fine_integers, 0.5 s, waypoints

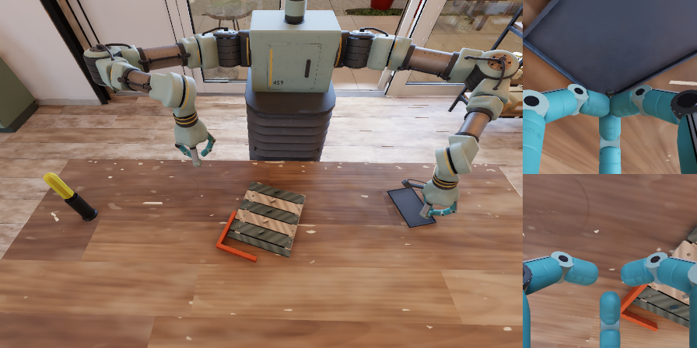R 370 -290 174, 0 0 -100, 30 95 0, 22, tips 0 -19 133, 16 9 132, -16 9 132. L 461 465 29, 10 22 -97, -99 -6 -12, 0, tips 0 8 133, 7 -4 133, -7 -4 133. Base. Camera 890 -72 748, -63 -3 -78, -3 100 -1
36985,-28997,17373,-4716,-31016,-8,2187,0,-1941,13263,1621,926,13241,-1616,947,13236,46117,46539,2871,-21328,19741,1074,0,0,764,13277,712,-414,13291,-663,-383,13328,0,0,0

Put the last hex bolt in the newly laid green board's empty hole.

36976,-29017,17371,-4716,-31020,10,2187,0,-1941,13263,1621,926,13241,-1616,946,13236,46206,41826,4891,-21704,19673,886,0,0,572,13136,521,-233,13143,-379,-207,13094,1,20,3
